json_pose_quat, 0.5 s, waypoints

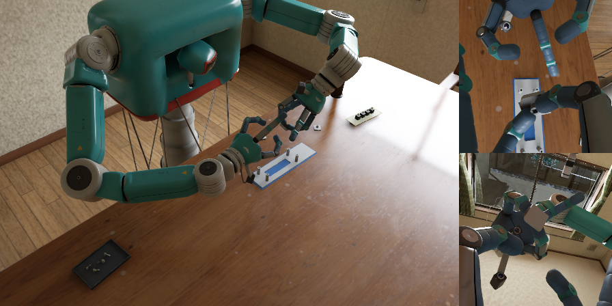R 452 -31 206, 0 99 13, -86 -6 50, 34, tips 0 -24 111, 96 0 108, 0 24 111, -94 0 111. L 458 18 191, -26 -62 -74, -65 -45 61, 5, tips 0 9 111, 88 0 115, 0 -9 111, -89 0 114. Base. Camera 917 -643 816, -52 52 -67, 70 71 1
{"right": {"position": [0.452, -0.031, 0.206], "rotation": [0.375, -0.328, 0.573, 0.651], "gripper": 0.034, "thumb": [0.000, -0.024, 0.111], "index": [0.096, 0.000, 0.108], "middle": [0.000, 0.024, 0.111], "ring": [-0.094, 0.000, 0.111]}, "left": {"position": [0.458, 0.018, 0.191], "rotation": [0.363, 0.850, -0.381, 0.008], "gripper": 0.005, "thumb": [0.000, 0.009, 0.111], "index": [0.088, 0.000, 0.115], "middle": [0.000, -0.009, 0.111], "ring": [-0.089, 0.000, 0.114]}, "base": [0.000, 0.000, 0.000]}

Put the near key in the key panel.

{"right": {"position": [0.448, -0.103, 0.217], "rotation": [0.278, -0.415, 0.717, 0.487], "gripper": 0.035, "index": [0.097, 0.000, 0.109], "ring": [-0.096, 0.000, 0.108]}, "left": {"position": [0.439, 0.016, 0.083], "rotation": [0.119, 0.857, -0.501, -0.024], "gripper": 0.002, "thumb": [0.000, 0.008, 0.110], "index": [0.092, 0.000, 0.112], "middle": [0.000, -0.007, 0.109], "ring": [-0.090, 0.000, 0.113]}, "base": [0.000, 0.000, -0.001]}
